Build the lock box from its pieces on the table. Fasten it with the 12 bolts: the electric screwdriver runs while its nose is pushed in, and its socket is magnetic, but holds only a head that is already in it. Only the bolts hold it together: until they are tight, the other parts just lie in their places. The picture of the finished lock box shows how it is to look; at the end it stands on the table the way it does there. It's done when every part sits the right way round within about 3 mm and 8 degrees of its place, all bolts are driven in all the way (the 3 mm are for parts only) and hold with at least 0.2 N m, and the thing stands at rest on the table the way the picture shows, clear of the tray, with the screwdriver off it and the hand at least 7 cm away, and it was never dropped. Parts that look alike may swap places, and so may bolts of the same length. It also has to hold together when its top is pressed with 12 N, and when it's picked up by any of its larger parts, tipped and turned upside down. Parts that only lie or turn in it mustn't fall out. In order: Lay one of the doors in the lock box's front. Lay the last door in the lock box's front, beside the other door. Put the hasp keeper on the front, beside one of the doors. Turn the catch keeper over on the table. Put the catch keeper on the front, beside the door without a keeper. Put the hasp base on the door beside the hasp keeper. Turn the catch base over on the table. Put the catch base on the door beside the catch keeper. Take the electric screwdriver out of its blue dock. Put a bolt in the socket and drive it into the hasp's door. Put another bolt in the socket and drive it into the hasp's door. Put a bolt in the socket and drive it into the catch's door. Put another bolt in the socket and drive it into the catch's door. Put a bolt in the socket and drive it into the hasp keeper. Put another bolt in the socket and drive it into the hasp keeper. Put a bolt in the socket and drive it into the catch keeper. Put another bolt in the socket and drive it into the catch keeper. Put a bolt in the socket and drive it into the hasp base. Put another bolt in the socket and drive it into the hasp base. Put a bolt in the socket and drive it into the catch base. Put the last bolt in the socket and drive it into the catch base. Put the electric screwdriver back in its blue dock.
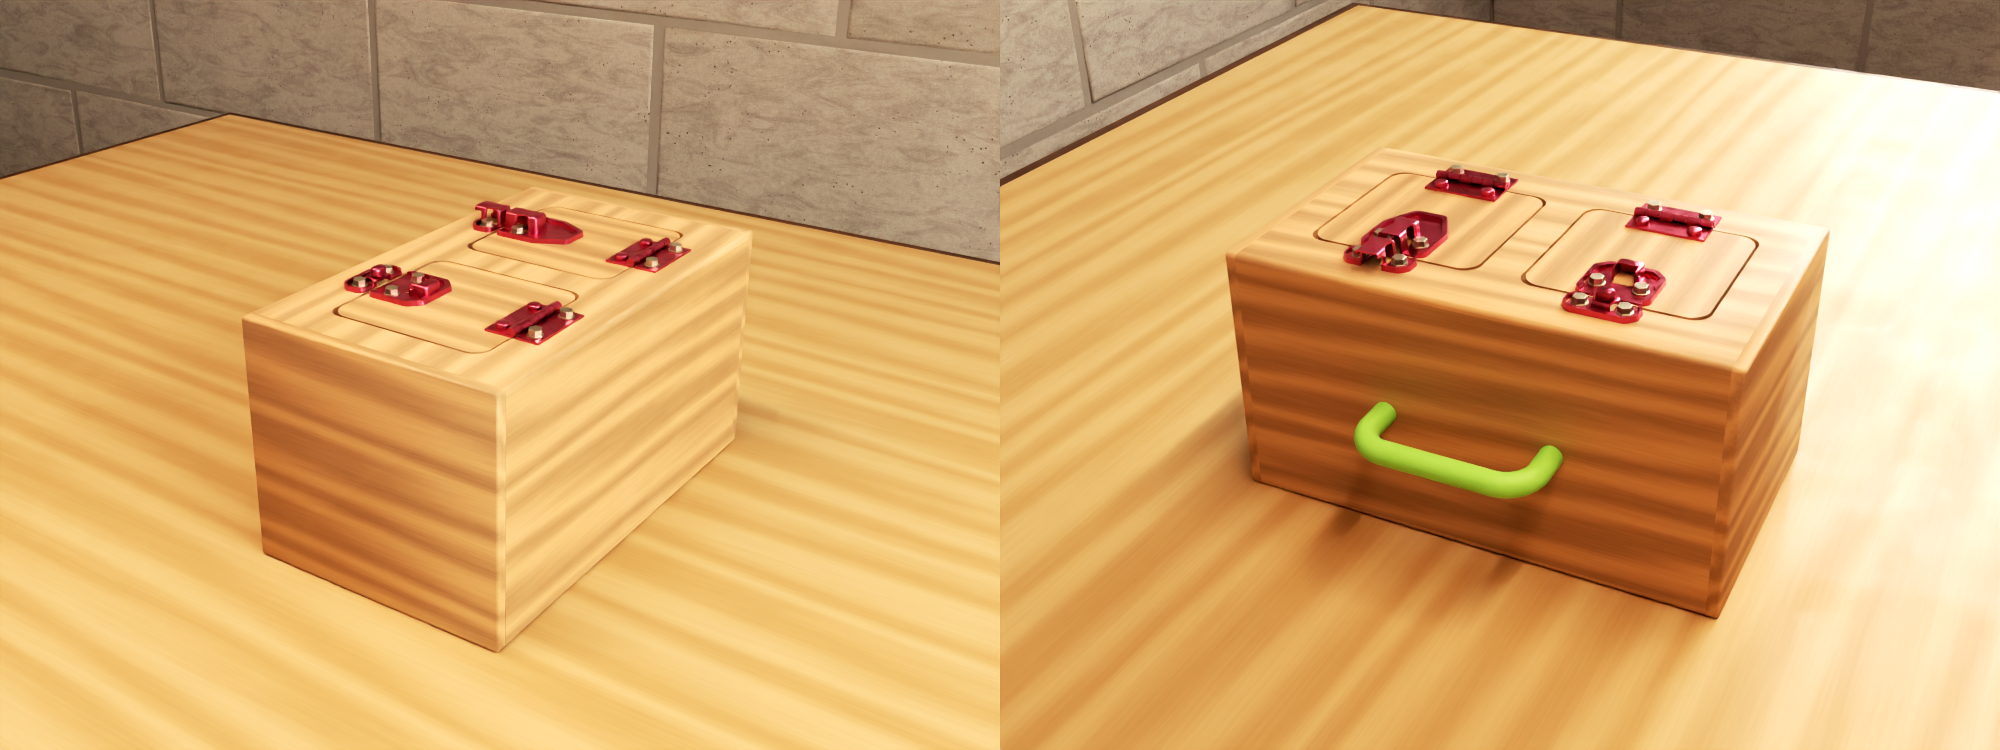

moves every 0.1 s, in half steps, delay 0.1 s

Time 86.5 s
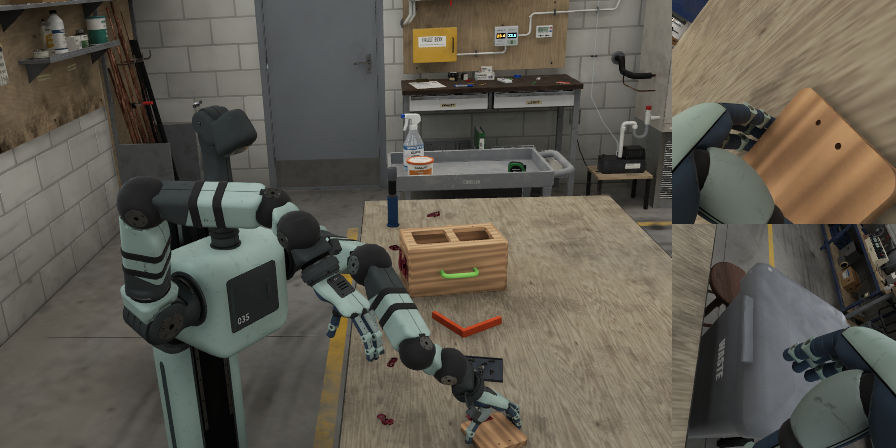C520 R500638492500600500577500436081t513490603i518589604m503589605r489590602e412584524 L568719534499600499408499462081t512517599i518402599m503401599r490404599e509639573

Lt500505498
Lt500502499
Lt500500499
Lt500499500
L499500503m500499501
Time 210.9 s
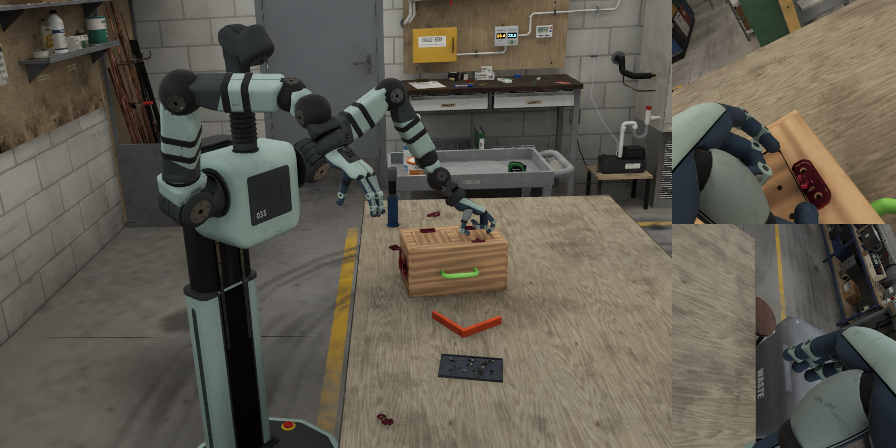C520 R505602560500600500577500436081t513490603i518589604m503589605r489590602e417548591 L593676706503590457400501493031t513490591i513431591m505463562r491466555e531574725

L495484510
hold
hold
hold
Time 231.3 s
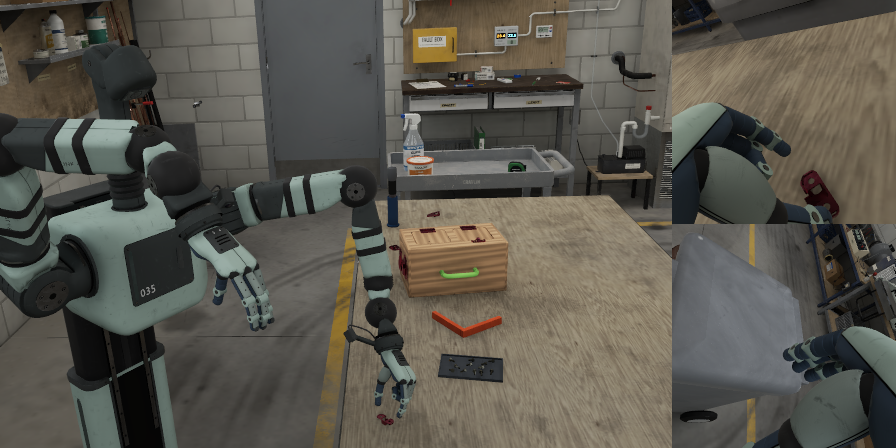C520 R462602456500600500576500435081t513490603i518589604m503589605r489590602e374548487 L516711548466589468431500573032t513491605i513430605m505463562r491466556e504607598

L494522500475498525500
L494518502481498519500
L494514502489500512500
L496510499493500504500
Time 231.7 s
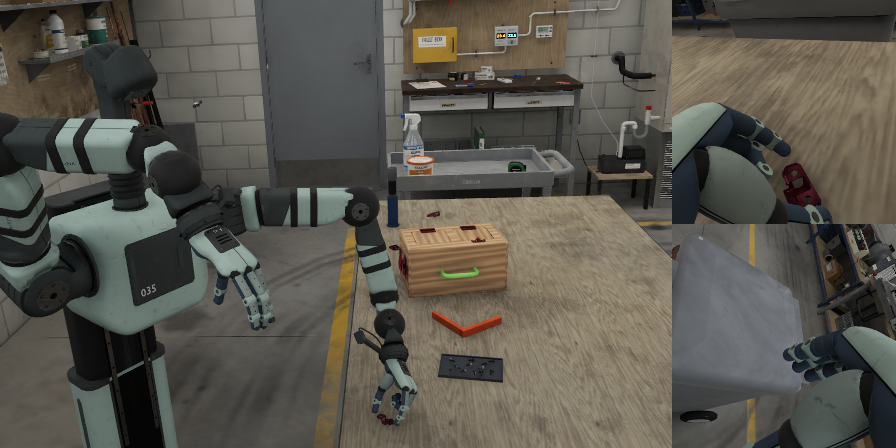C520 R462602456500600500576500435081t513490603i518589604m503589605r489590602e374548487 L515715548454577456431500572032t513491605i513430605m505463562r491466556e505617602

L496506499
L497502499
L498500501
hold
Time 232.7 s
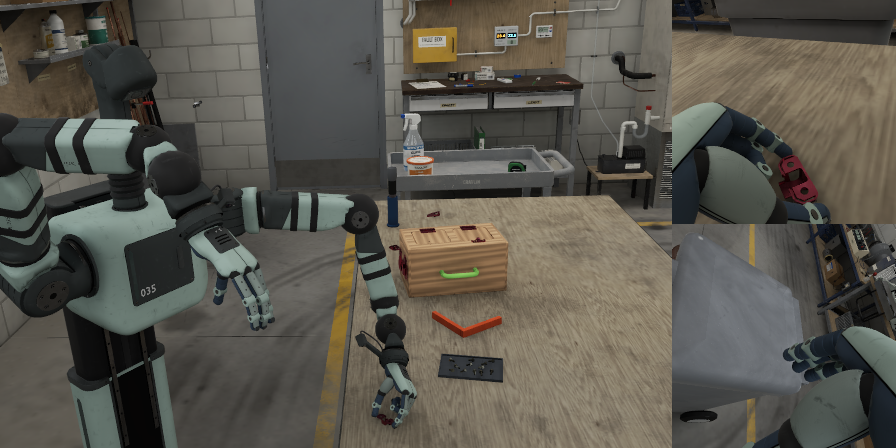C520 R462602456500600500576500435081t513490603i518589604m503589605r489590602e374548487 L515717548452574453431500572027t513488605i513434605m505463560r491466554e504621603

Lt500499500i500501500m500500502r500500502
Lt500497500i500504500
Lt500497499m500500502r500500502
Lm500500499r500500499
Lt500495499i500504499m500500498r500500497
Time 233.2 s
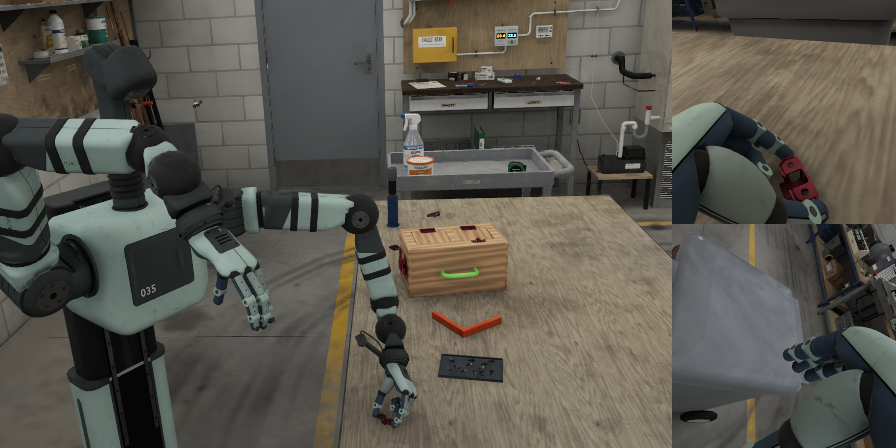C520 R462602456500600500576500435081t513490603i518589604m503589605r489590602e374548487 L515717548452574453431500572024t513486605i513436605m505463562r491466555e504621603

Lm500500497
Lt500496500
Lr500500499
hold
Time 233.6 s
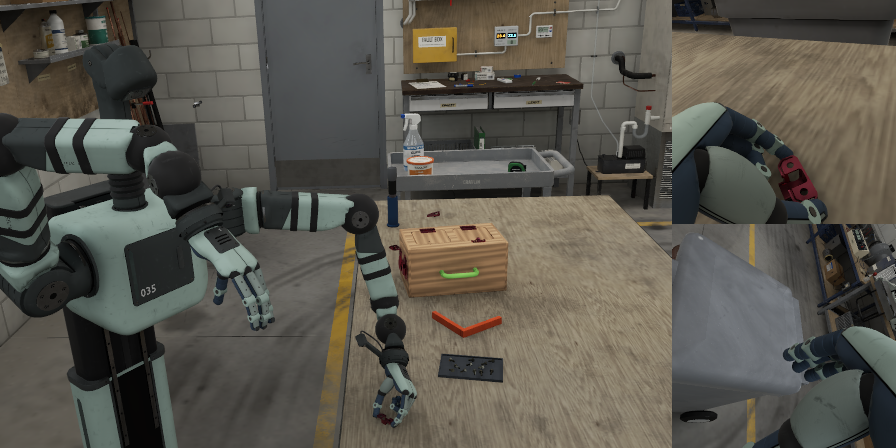C520 R462602456500600500576500435081t513490603i518589604m503589605r489590602e374548487 L515717548452574453431500572024t513486604i512436605m505463559r491466552e504621603

hold
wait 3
L497498499502500499500
L497496499503500497500
L497496499504500494500
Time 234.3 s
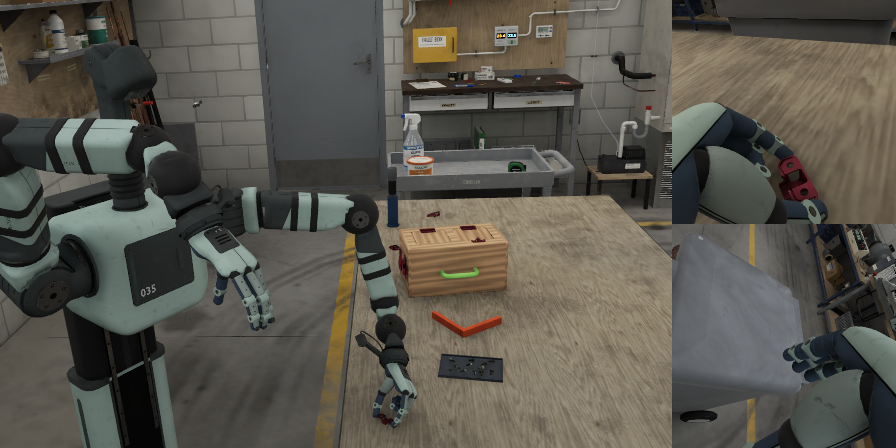C520 R462602456500600500576500435081t513490603i518589604m503589605r489590602e374548487 L515717548452575454431500572024t513486605i512437605m505463558r491466552e504621603

L496494499508500491500
L496492499511500490500
L496492499515500487500
L495492497518502484500
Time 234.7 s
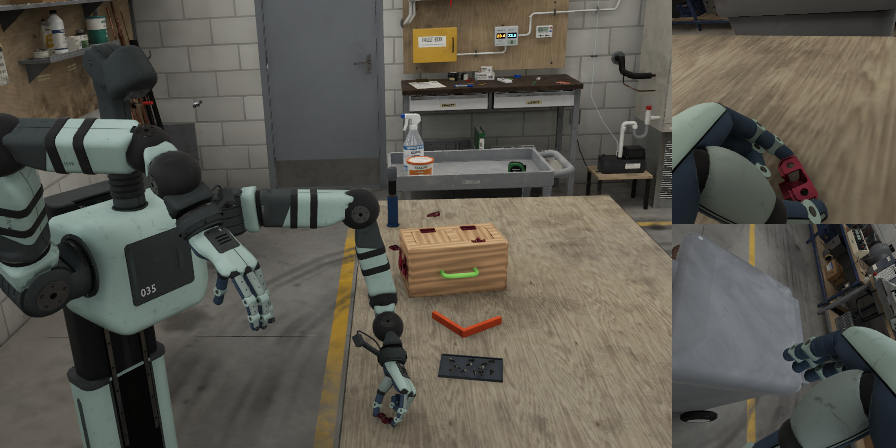C520 R462602456500600500576500435081t513490603i518589604m503589605r489590602e374548487 L515716548457580459430500572024t513486605i512437605m505463558r491466552e505615600

L497492497517502482500
L497494497515504482500
L496496499515506482500
L496496499516508484500
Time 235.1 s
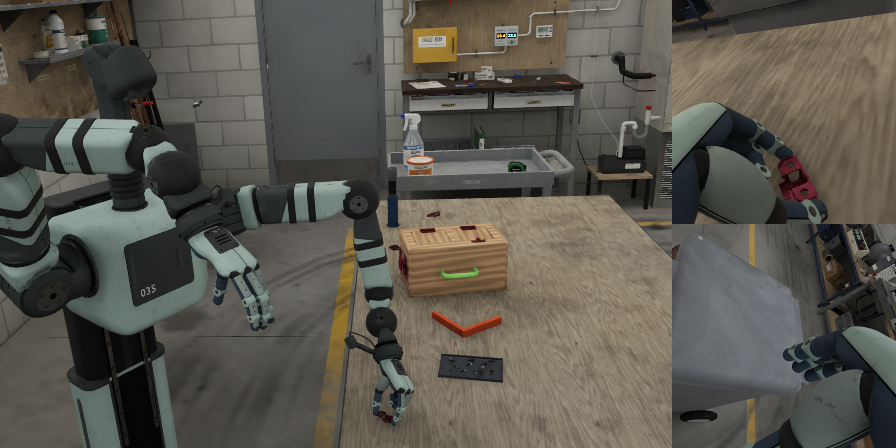C520 R462602456500600500576500435081t513490603i518589604m503589605r489590602e374548487 L515715548468590470432500573024t513486605i512437605m505463558r491466552e505608595

L495498497516508484500
L495498497515508482500
L495496497515510482500
L495496497513510483500
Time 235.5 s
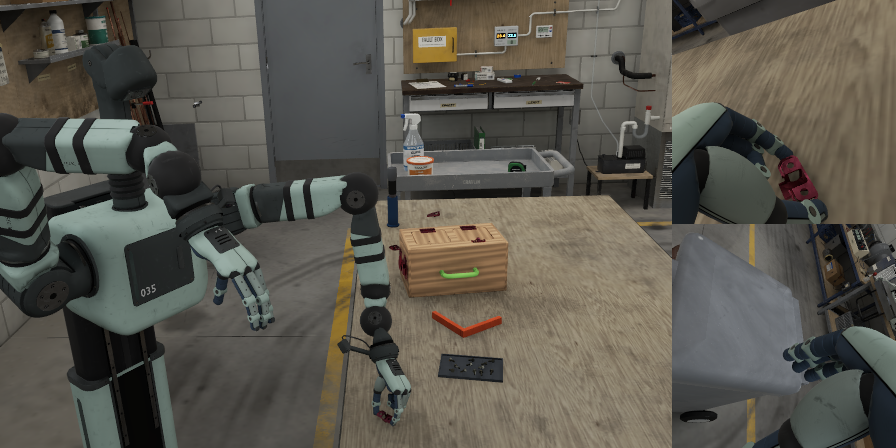C520 R462602456500600500576500435081t513490603i518589604m503589605r489590602e374548487 L514715548478596482437500577024t513486605i512437605m505463558r491466552e503604588

L495498497513508483500
L495498497513508483500
L493498498513508481500
L493498498513508481500
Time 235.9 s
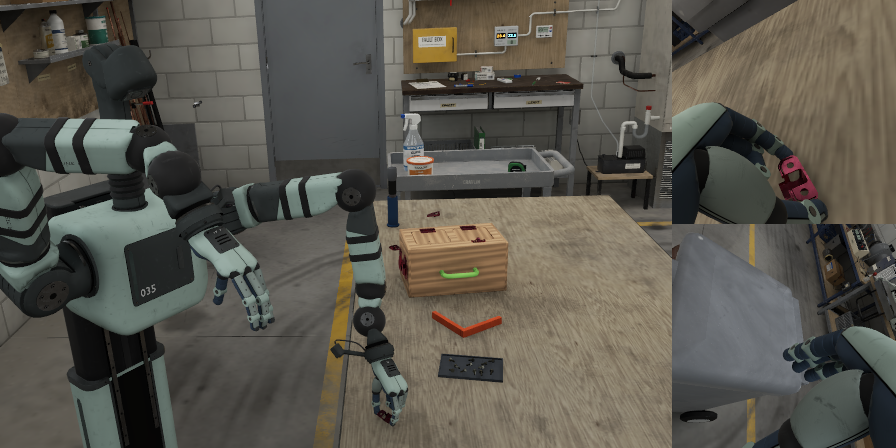C520 R462602456500600500576500435081t513490603i518589604m503589605r489590602e374548487 L514715548489599492442500581024t513486605i512437605m505463558r491466552e502601582

L495498497513510481500
L495498497513510481500
L496498499513508481500
L496498499513508481500
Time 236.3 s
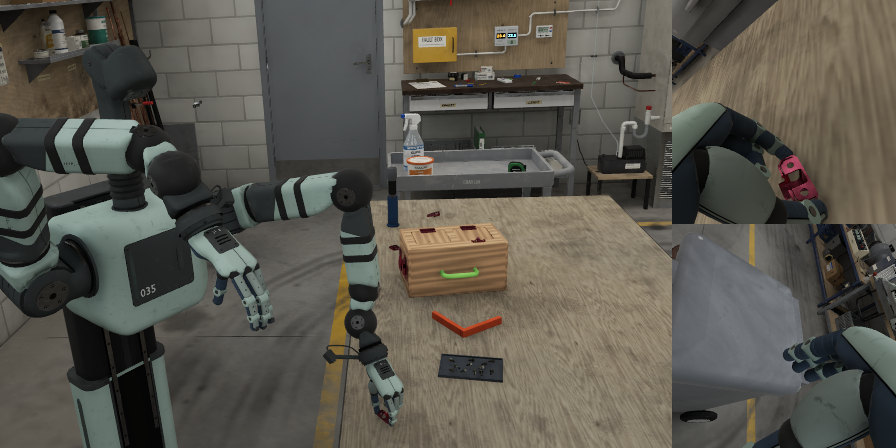C520 R462602456500600500576500435081t513490603i518589604m503589605r489590602e374548487 L514715547503600502447500585024t513486605i512437605m505463558r491466552e500599576

L495498497511508482500
L493498498511508482500
L494500500510508480500
L496500499510508480500
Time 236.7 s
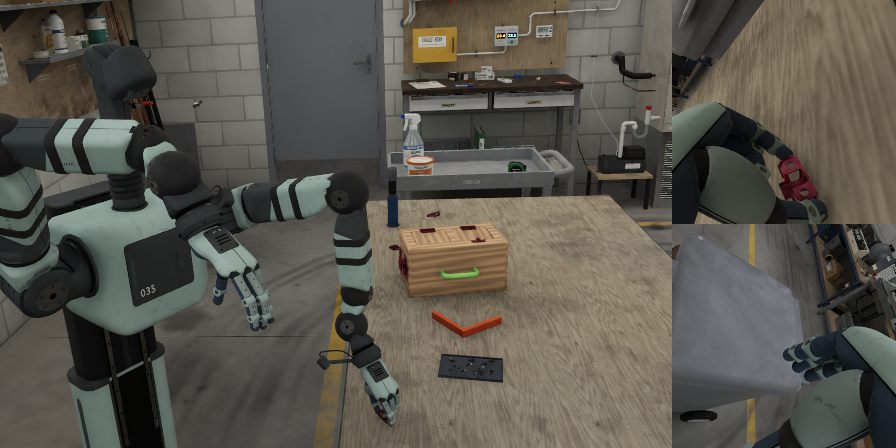C520 R462602456500600500576500435081t513490603i518589604m503589605r489590602e374548487 L514715547518598509453500588024t513486605i512437605m505463558r491466552e498599570

L496500499510510480500
L494500500510510480500
L494500500510508480500
L494500500510508480500
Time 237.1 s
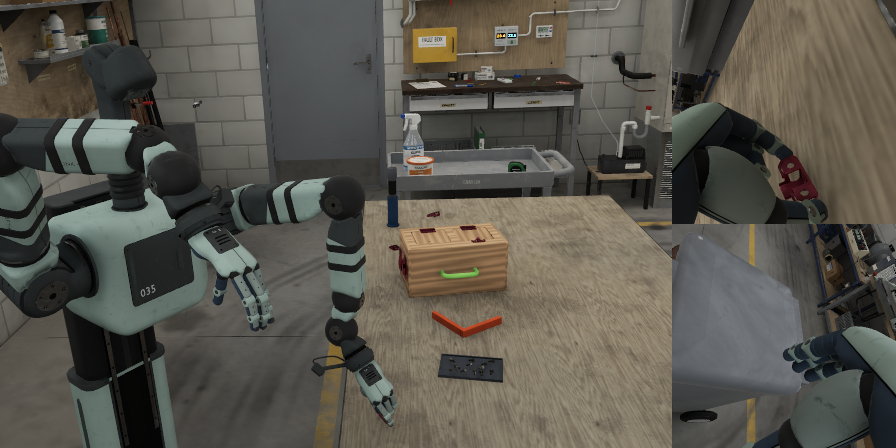C520 R462602456500600500576500435081t513490603i518589604m503589605r489590602e374548487 L513715547533593514459500591024t513486605i512437605m505463558r491466552e495600564

L496500499508508480500
L496500499508508478500
L496500499508508478500
L496500499508508478500
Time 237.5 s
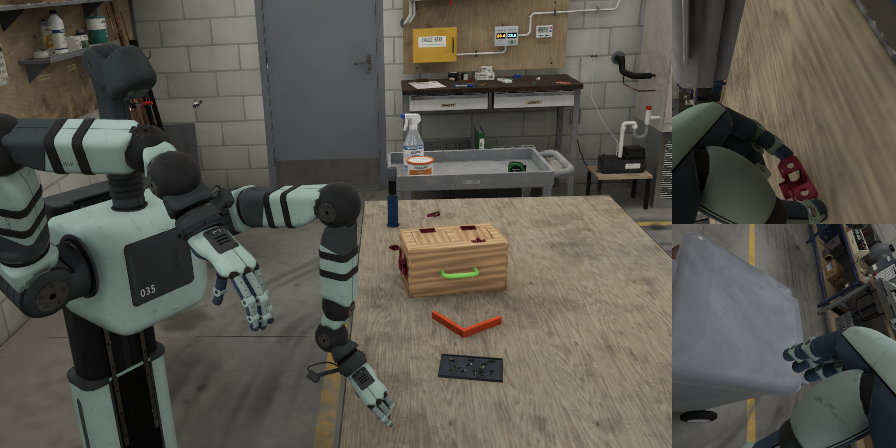C520 R462602455500600500576500435081t513490603i518589604m503589605r489590602e374548487 L513715547546587517463501593024t513486605i512437605m505463558r491466552e494602561

L496500501508508478500
L496500501508508478500t499496499
L496500501508508478500
L496500501506508479500
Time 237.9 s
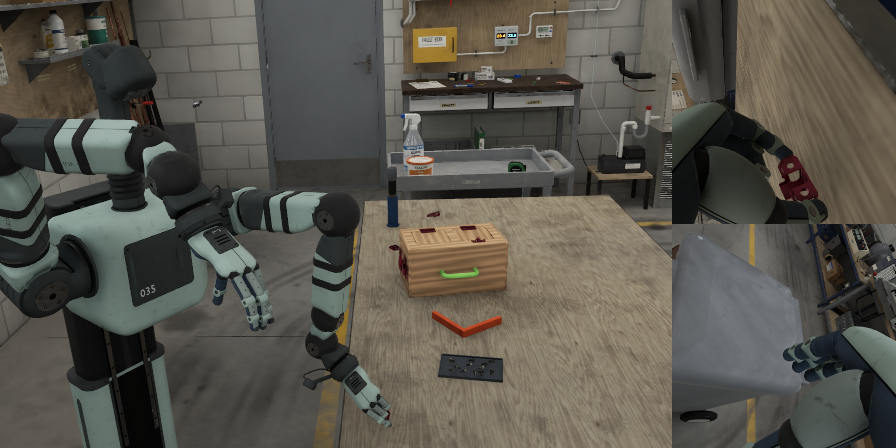C520 R462602455500600500576500435081t513490603i518589604m503589605r489590602e374548487 L513715547560578519469501595024t512486604i512437605m505463558r491466552e494606559

L497500503504508482500t500496500i501504500
L497500503504506486500
L496500501503504491500t501496500
L498500501502502493500
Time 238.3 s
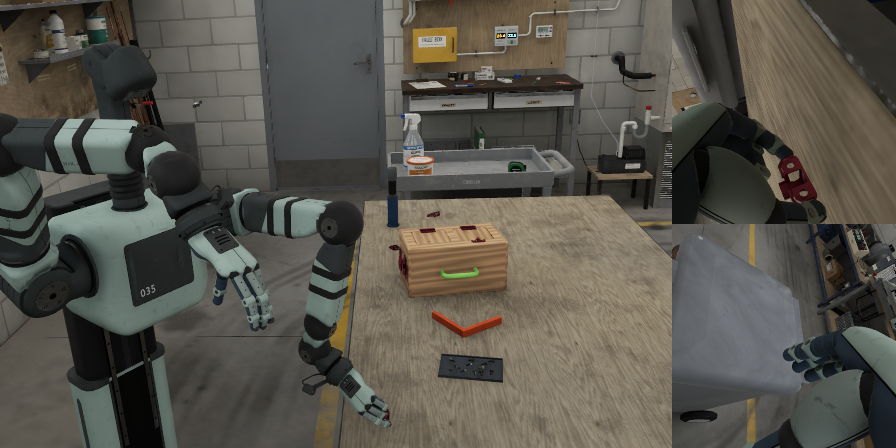C520 R462602455500600500576500435081t513490603i518589604m503589605r489590602e374548487 L513715547571568518475501597024t512486604i513436605m505463558r491466552e495612561

L500502500
L498506501
L497506499
L497506499
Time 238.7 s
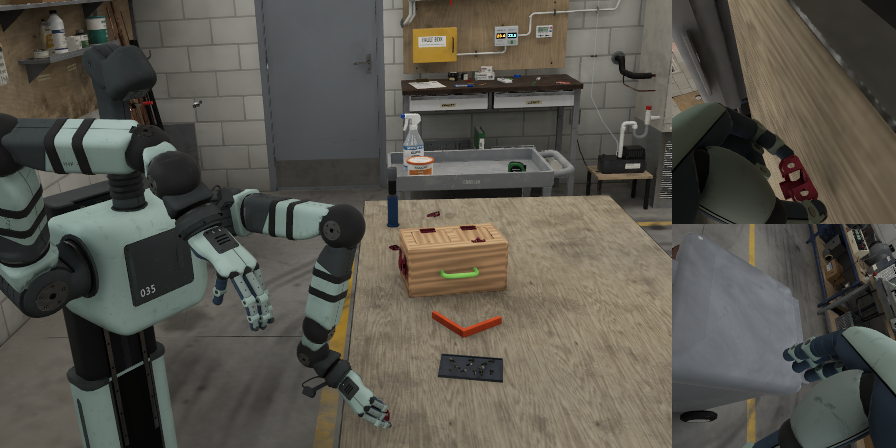C520 R462602456500600500576500435081t513490603i518589604m503589605r489590602e374548487 L513716547572567518476501597024t512486604i513437605m505463558r491466552e496613562

L498504501
L498502501
hold
hold
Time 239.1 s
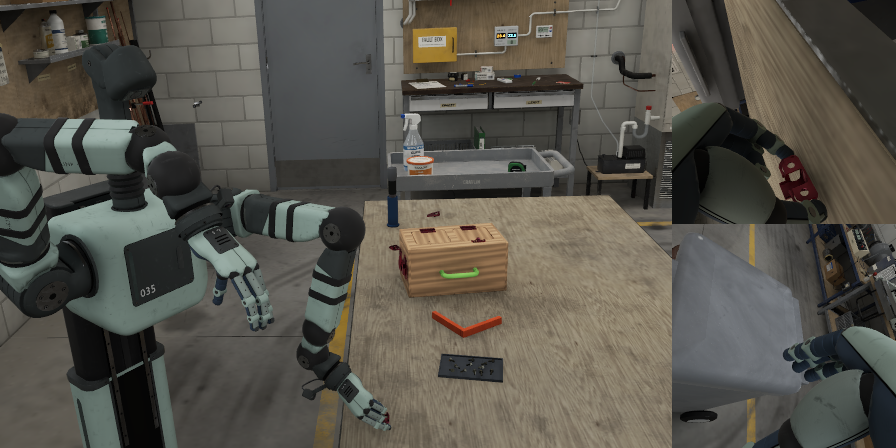C520 R462602455500600500576500435081t513490603i518589604m503589605r489590602e374548487 L513717547572567518476501597024t512486604i513437605m505463558r491466552e496614561

hold
hold
Lt501496500
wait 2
Lt501497500i500502500
Lt500499500i500501500
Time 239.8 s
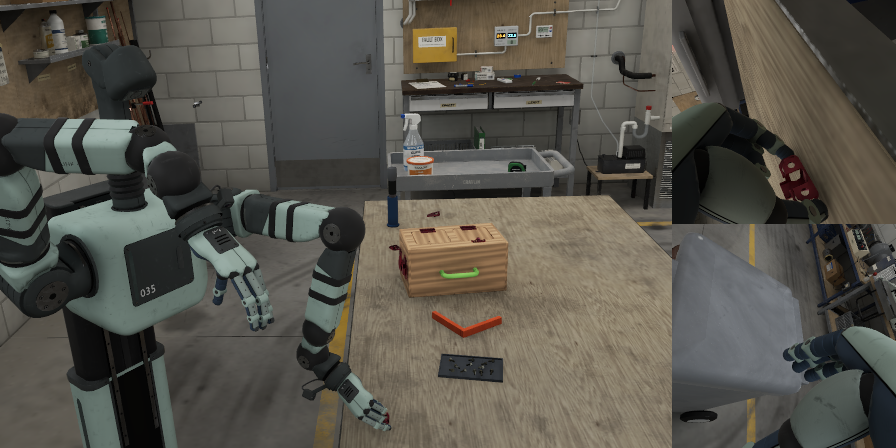C520 R462602455500600500576500435081t513490603i518589604m503589605r489590602e374548487 L513717547572567518476501597024t513486605i513437605m505463558r491466552e496614561

Lt500501500i500499500
hold
Lt499501500i500499500
Lt499502500i500499500
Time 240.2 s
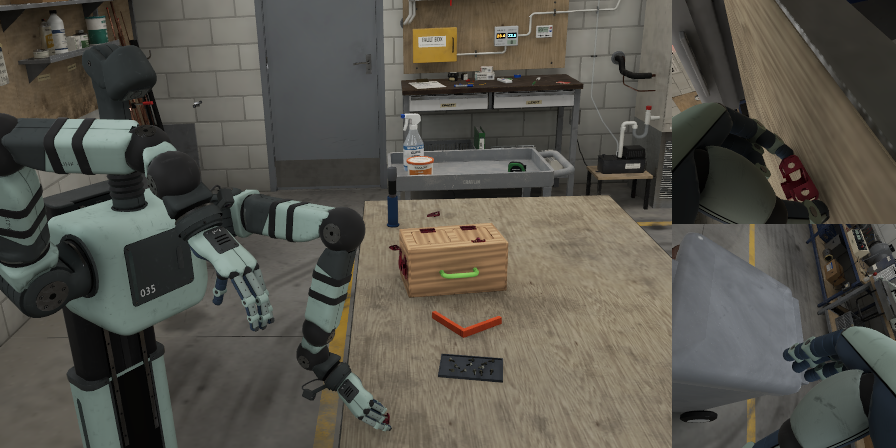C520 R462602455500600500576500435081t513490603i518589604m503589605r489590602e374548487 L513717547572567518476501597025t513487605i513435605m505463558r491466552e496614561

Lt500504500i500497500
Lt500504500i500496500m500500501r500500501
Li500496500m500500502r500500502
Lm500500503r500500503
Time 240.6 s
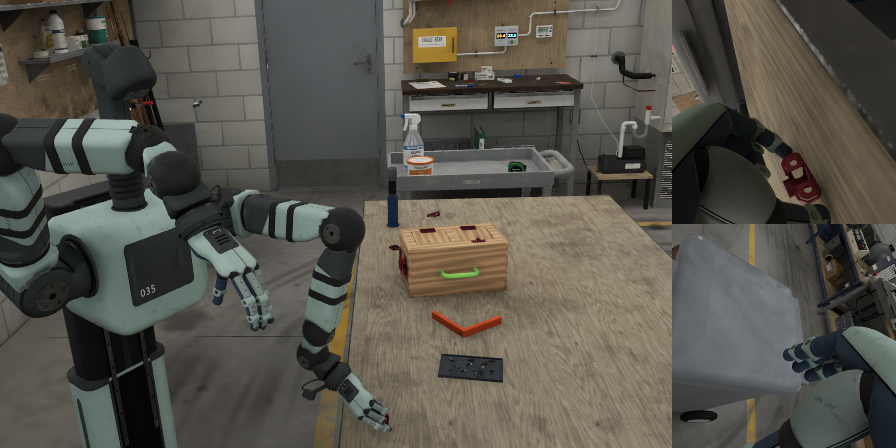C520 R462602455500600500576500435081t513490603i518589604m503589605r489590602e374548487 L513717547572567518476501597030t512491605i513432605m505463559r491466552e496614561

hold
Lm500500502
hold
L496496501
L496492501501500502500
L498488501498500507500
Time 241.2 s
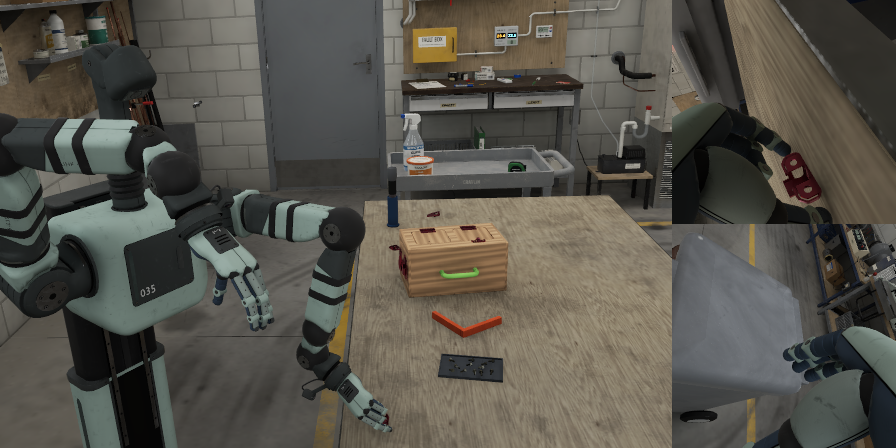C520 R462602455500600500576500435081t513490603i518589604m503589605r489590602e374548487 L513717547572567518476501597032t512492605i513430605m505463562r491466555e496614562

L501484502496502512500
L501480502495500523500e446454427
L501480502494500532500e427460415
L503482501491498537500e438480434
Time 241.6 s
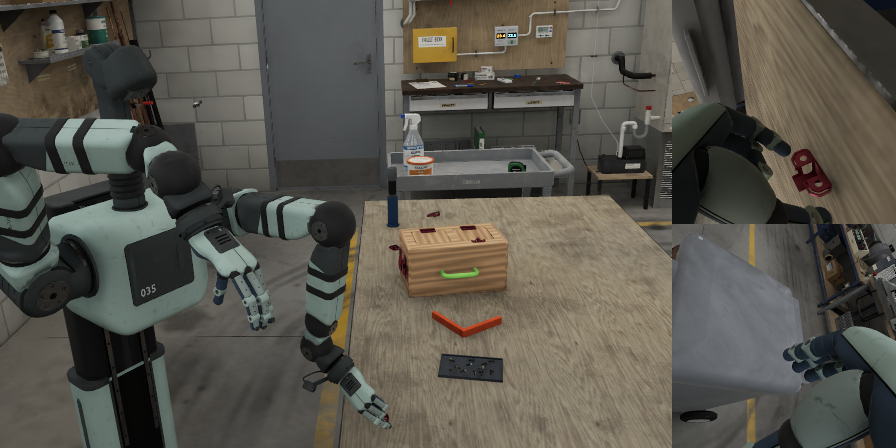C520 R462602456500600500576500435081t513490603i518589604m503589605r489590602e374548487 L513714547563576516476500597032t512492605i513430605m505463562r491466555e485605548

L504482501490500539500e481486481
L507484502487500542500
L508486504485500549500
L505488503484500554500
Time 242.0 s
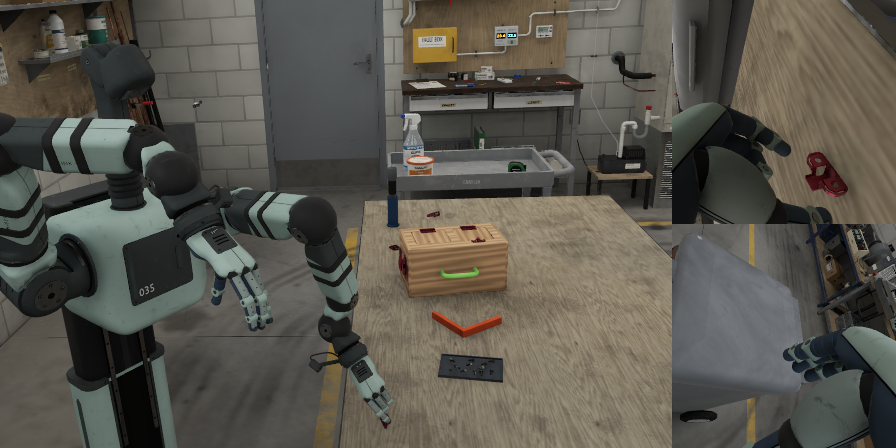C520 R461602455500600500576500435081t513490603i518589604m503589605r489590602e374547487 L513711547542590511475500597032t512492605i513430605m505463562r491466555e483603546

L504486501487500549500
L503490501488500540500
L501492502491500528500
L501496502496500518500
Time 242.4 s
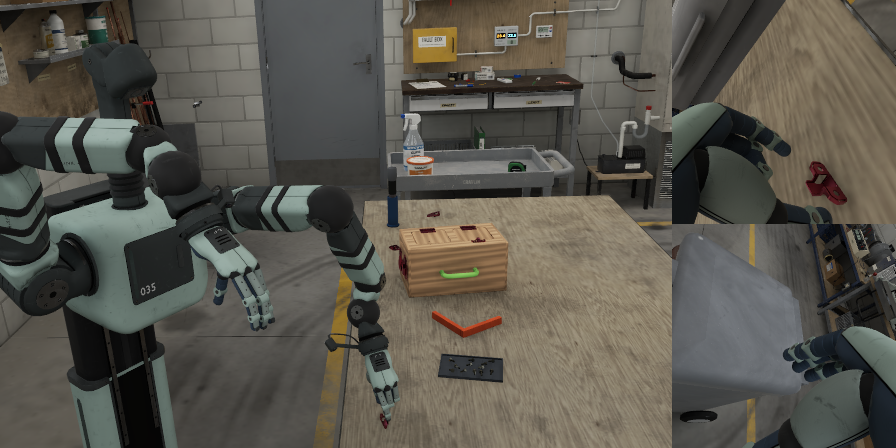C520 R462602456500600500576500435081t513490603i518589604m503589605r489590602e374547487 L513709547509600502476500597032t512492605i513430605m505463562r491466555e491601556

L500498500499500509500
hold
hold
hold
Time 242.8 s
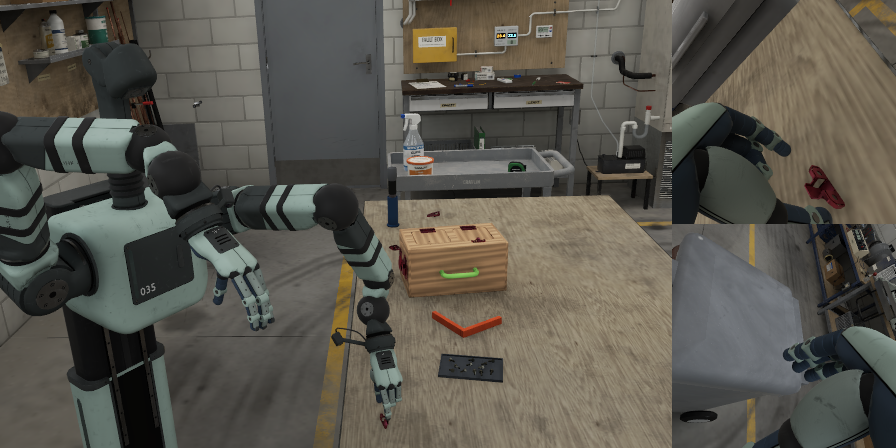C520 R462602456500600500576500435081t513490603i518589604m503589605r489590602e374547487 L513709547500600500476500597032t512492605i513430605m505463562r491466555e493601559

hold
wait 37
B504503500
B514509501
B527516502
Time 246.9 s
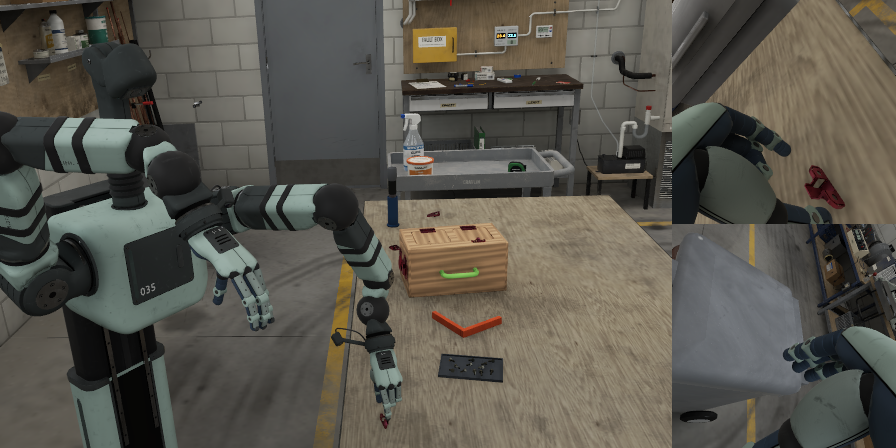C520 R462602456500600500576500435081t513490603i518589604m503589605r489590602e374547487 L514709547501600500476500597032t512492605i513430605m505463562r491466555e493601559

B535521503
B535521502
B527517502
B515509501
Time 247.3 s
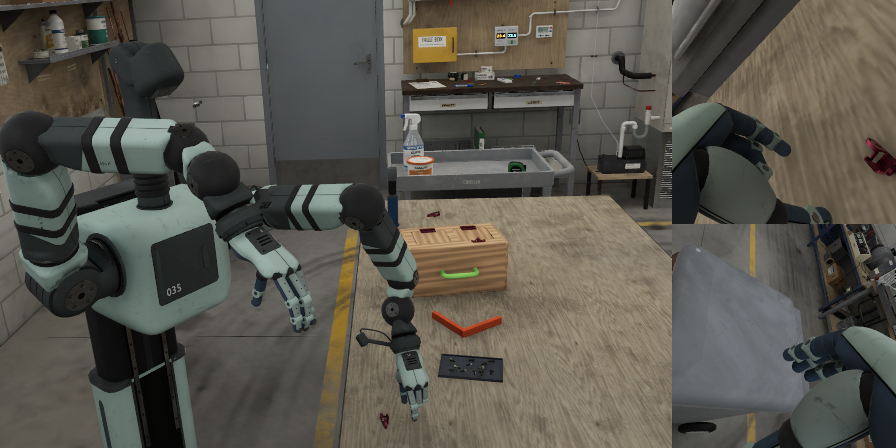C520 R479602453499600500577500436081t513490603i518589604m503589605r489590602e390547485 L530710545500600500475500597032t512492605i513430605m505463562r491466555e508602557

hold
hold
hold
hold
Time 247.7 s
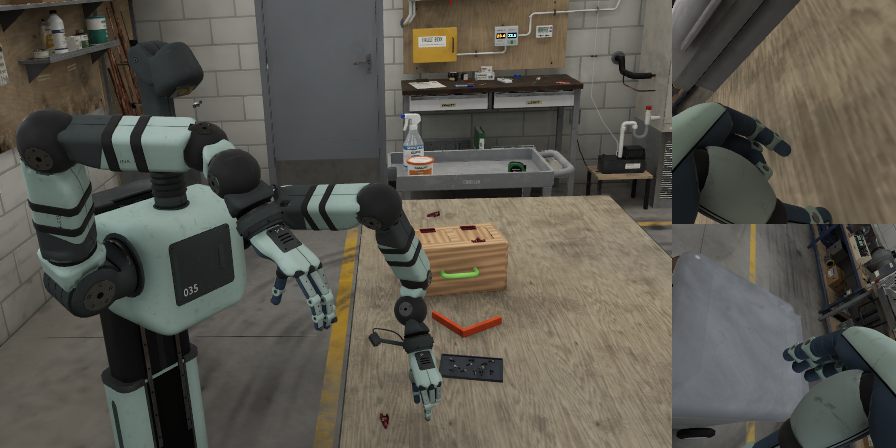C520 R480601454501600500577499436081t513490603i518589604m503589605r489590602e393547484 L532708545501600500475500597032t512492605i513430605m505463562r491466555e512601556

hold
hold
L497498503
hold
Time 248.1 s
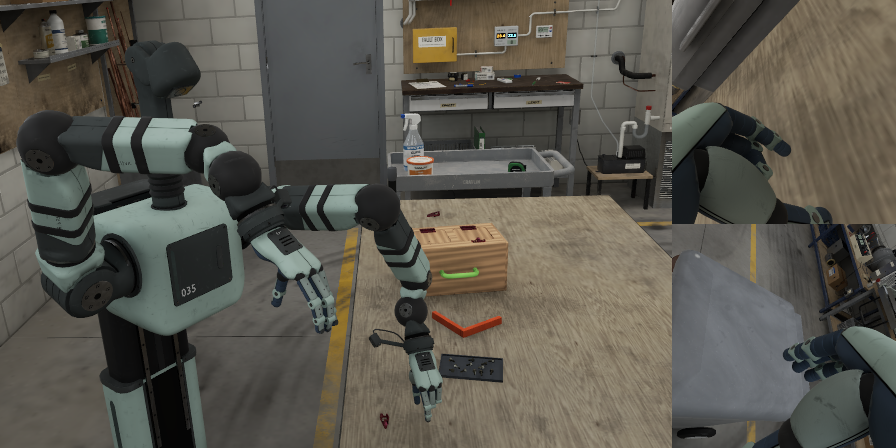C520 R483602453499600500577500436081t513490603i518589604m503589605r489590602e394547484 L534710545500600500475500597032t512492605i513430605m505463562r491466555e512601556

hold
hold
hold
hold
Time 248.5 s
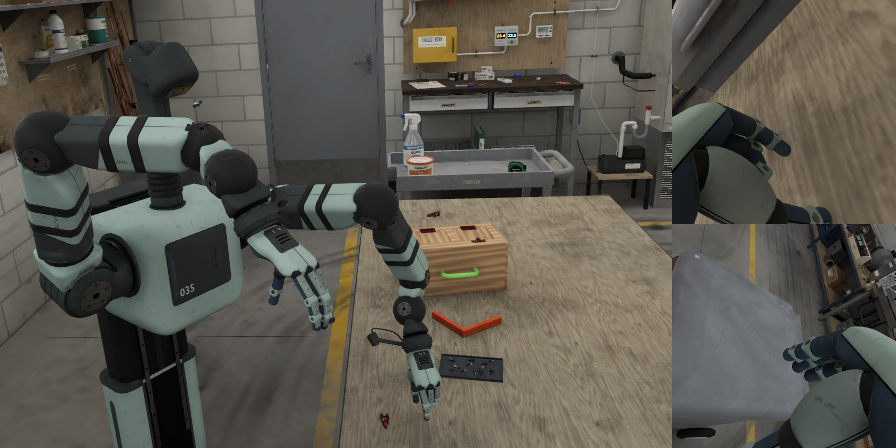C520 R482602453500600500577500436081t513490603i518589604m503589605r489590602e394547484 L533709545501600500475500597032t512492605i513430605m505463562r491466555e512601556

hold
L492496503499500503500
L480496504497500509500
L466496507494500519500
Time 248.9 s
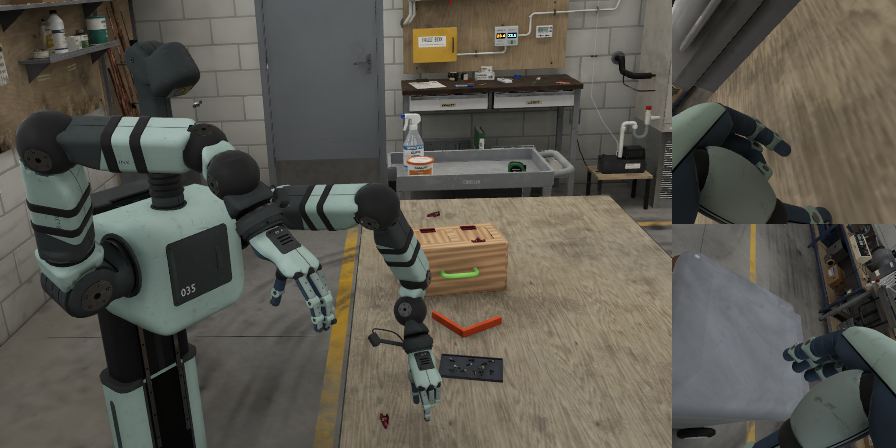C520 R482602453500600500577500436081t513490603i518589604m503589605r489590602e394547484 L533709545500600500475500597032t512492605i513430605m505463562r491466555e512601557

L448496509491500530500
L438498510491500535500
L440500510491500535500
L454504507492500528500
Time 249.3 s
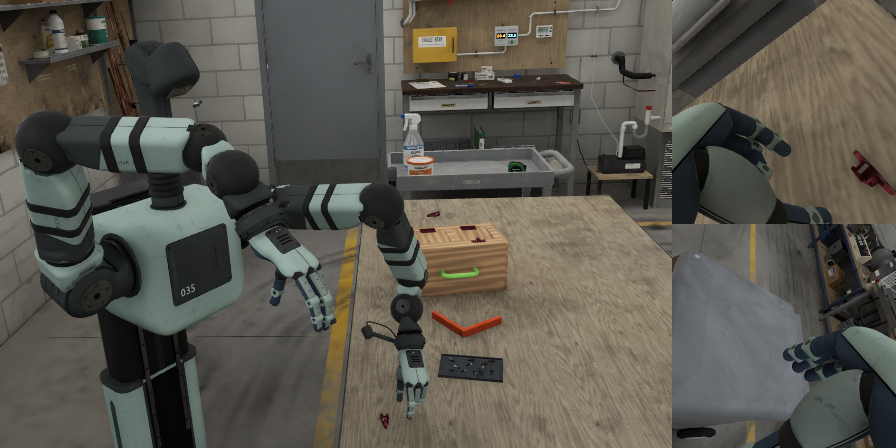C520 R482602453500600500577500436081t513490603i518589604m503589605r489590602e394547484 L523709547481598495475500597032t512492605i513430605m505463562r491466555e515603561

L472506505495502516500
L486506503498502507500
hold
hold
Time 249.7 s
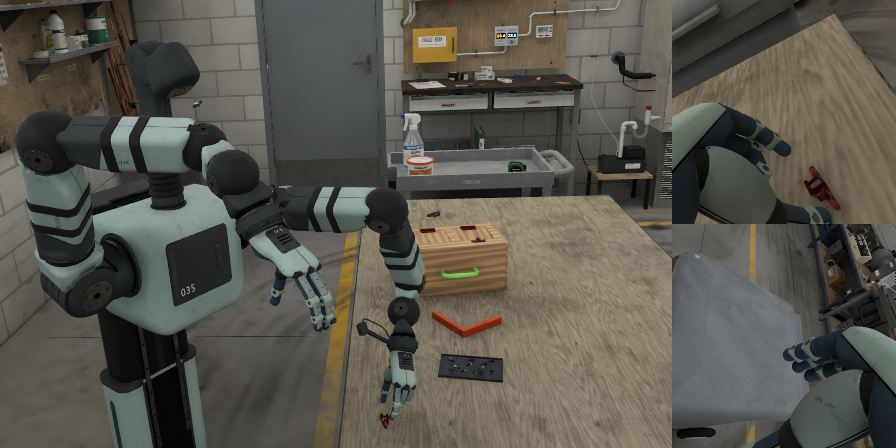C520 R482602453500600500577500436081t513490603i518589604m503589605r489590602e394547484 L516710548467594491475500597032t512492605i513430605m505463562r491466555e517606564

L498500501
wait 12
L497500499499500504500
L498504501497500511500
L498510501494500521500e516526535
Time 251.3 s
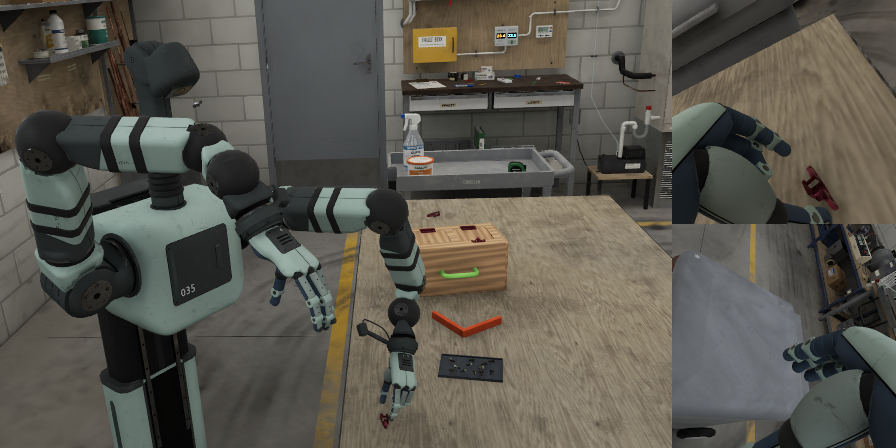C520 R482602453500600500577500436081t513490603i518589604m503589605r489590602e394547484 L516710547466594491475500597032t512492605i513430605m505463562r491466555e517607564

L496516501491500530500e525536561
Re504500499 L496522501491500537500e525550574
L496524501491498535500
L496522501492498528500
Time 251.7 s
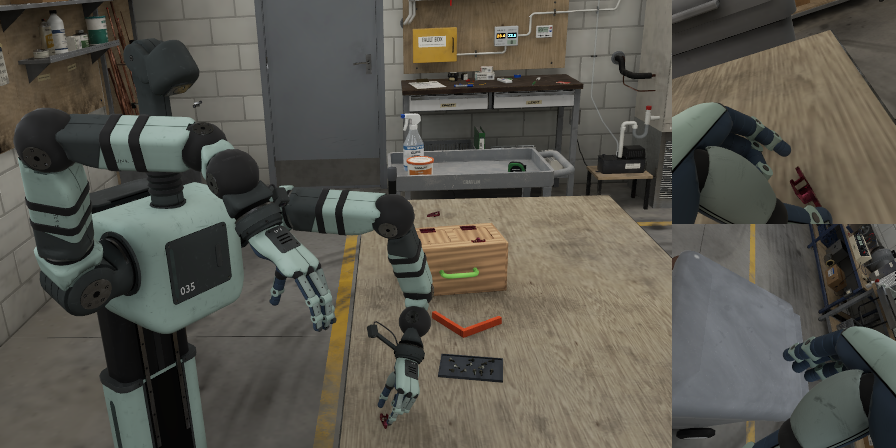C520 R482602453500600500577500436081t513490603i518589604m503589605r489590602e394547484 L515714547445582486476500597032t512492605i513430605m505463562r491466555e522618578

L496514501496500518500
L496510501497500509500
L496506499
L497502499
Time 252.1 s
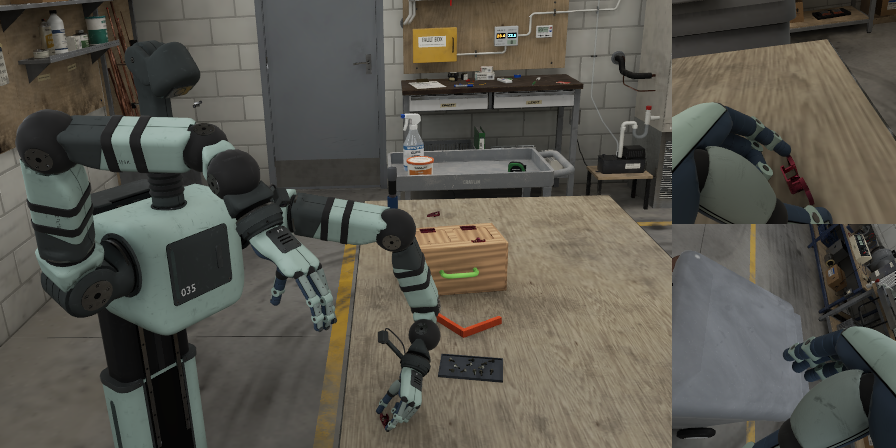C520 R482602453500600500577500436081t513490603i518589604m503589605r489590602e394547484 L514717548435574484475500597032t512492605i513430605m505463562r491466555e523624582

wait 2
Lt499498500i499502500
Lt499500500i500501500
Lt499497500i500504500m500500499r500500499
Lt499496500m500500498r500500498
Lm500500497
Lt499495500i500502500r500500498
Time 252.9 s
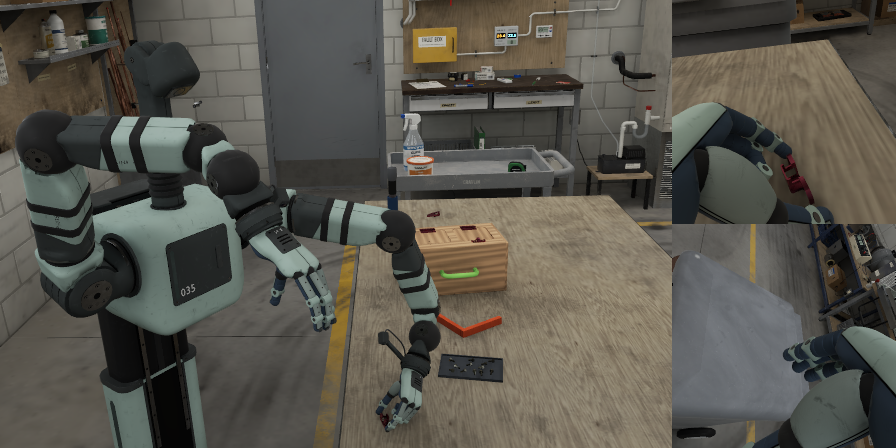C520 R482602453500600500577500436081t513490603i518589604m503589605r489590602e394547484 L514717548435574483475500597031t513492605i513433605m505463561r491466554e523624582

Li500503500m500500498
Lt499496499
Lt499496499i500503499r500500499
Lt499496499i500503499
Lt499496500i500503500
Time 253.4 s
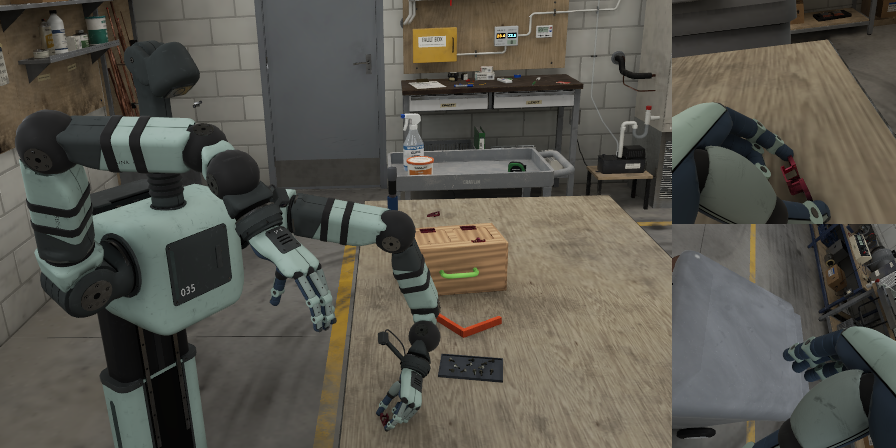C520 R482602453500600500577500436081t513490603i518589604m503589605r489590602e394547484 L514717547435574483475500597025t514487604i513436605m505463558r491466552e523624582

L498500501
Li500503500
Lt499496500
Li500504500
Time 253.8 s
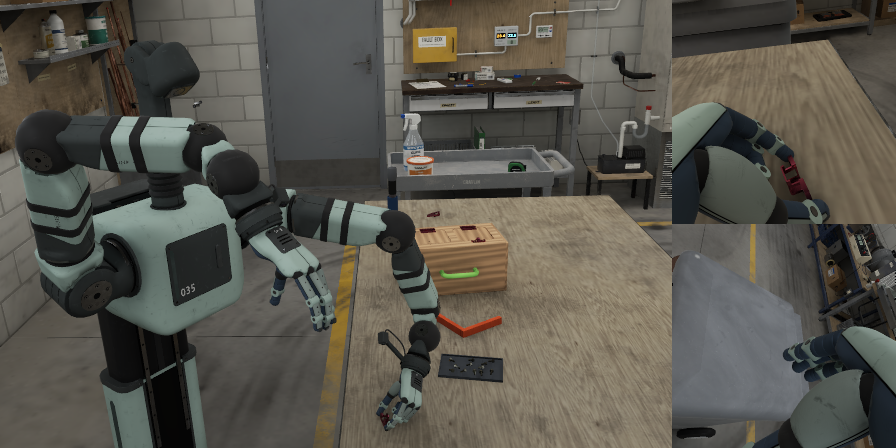C520 R482602453500600500577500436081t513490603i518589604m503589605r489590602e394547484 L514717547435574483475500597024t514487605i513436605m505463558r491466552e522625582

L496500501501500497500
L496500501503500495500t499495499
L496498499501500491500i500504499
L496498499503500489500
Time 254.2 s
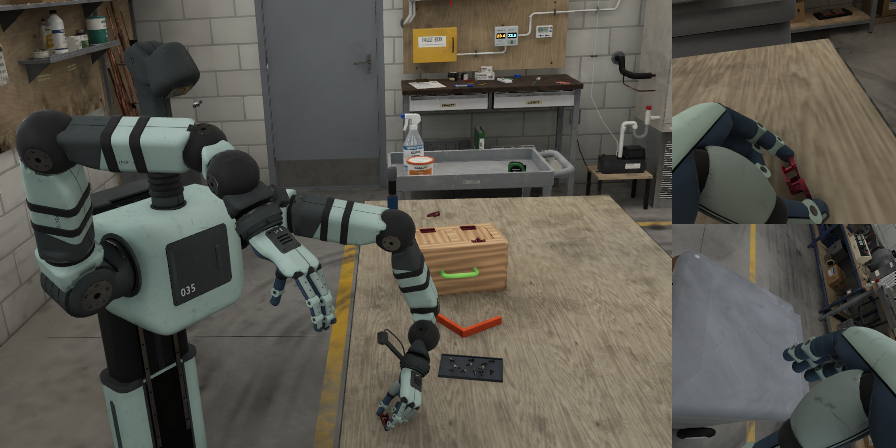C520 R482602453500600500577500436081t513490603i518589604m503589605r489590602e394547484 L514717548436575483475500597024t513486605i513436606m505463558r491466552e523624581

L496496499505500484500
L496492499506500479500
L496490499506500479500
L496492499506500479500t500496500
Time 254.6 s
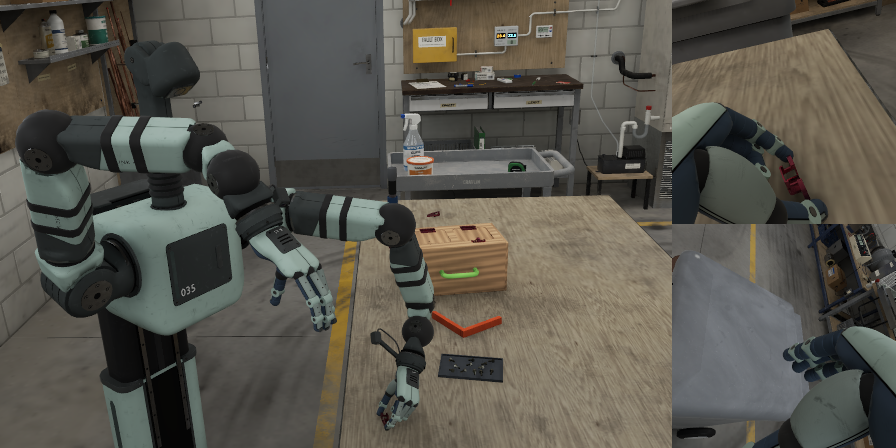C520 R482602453500600500577500436081t513490603i518589604m503589605r489590602e394547484 L514717547445583485475500597024t513486604i512436605m505463558r491466552e522618577

L496494499506502479500
L496494499506502479500
L494496500506500479500
L494496500506500479500
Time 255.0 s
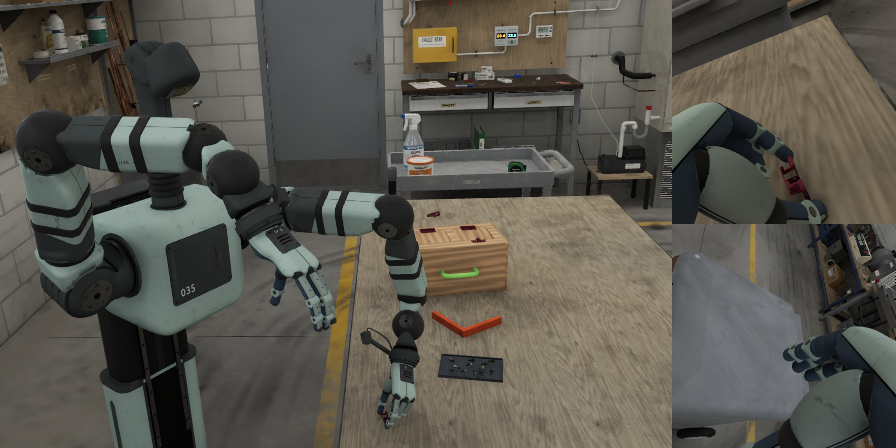C520 R482602453500600500577500436081t513490603i518589604m503589605r489590602e394547484 L514716547461591490475500597024t513486605i512437605m505463558r491466552e520611571

L496498499506500479500
L496498499506500479500
L494496500504500480500
L494496500504500480500t501496500
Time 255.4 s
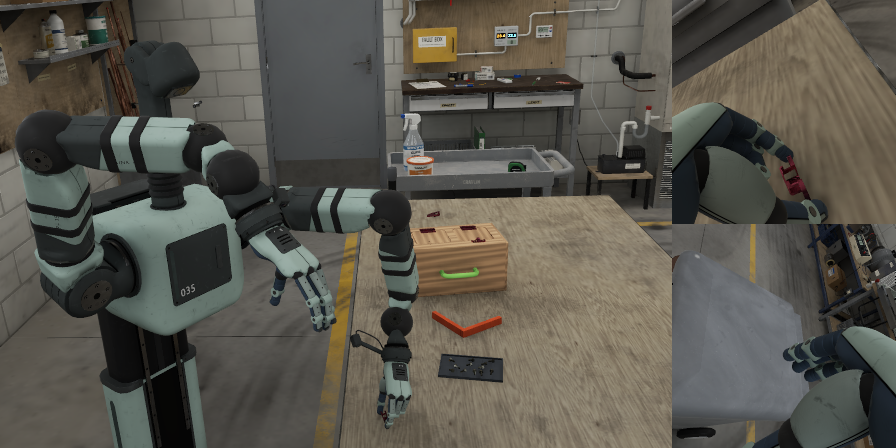C520 R482602453500600500577500436081t513490603i518589604m503589605r489590602e394547484 L514716547475597493475500597024t513486605i512437605m505463558r491466552e518607567

L494498500506500479500
L496498499506500481500
L496498499506500481500
L495498497506500479500
